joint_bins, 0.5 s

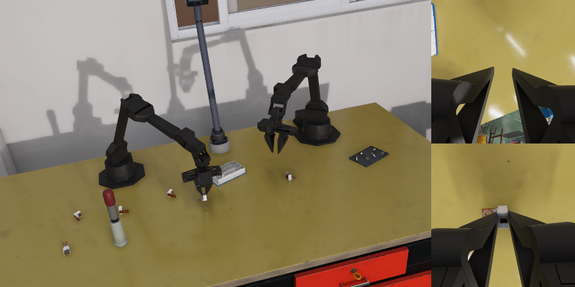R joints 42 28 83 0 70 42, 410 -156 56, 0 -1 -100, 0 100 -1, 11. L joints 42 17 74 1 75 -6, 423 137 189, 15 -17 -97, 74 67 0, 23. Camera 1875 -343 1095, -86 15 -49, 23 97 -10

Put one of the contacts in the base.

128 124 122 128 138 128 5 128 128 128 128 128 128 91
